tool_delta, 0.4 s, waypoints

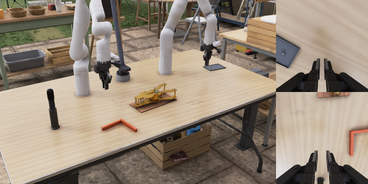R -185 696 1531, 0 100 0, 53 0 -85, 19. L 497 781 2097, 0 100 0, -54 -1 -84, 9. Camera 876, 0 44 90, 100 1 0

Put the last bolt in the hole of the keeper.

R500500500 L511418509501500445501
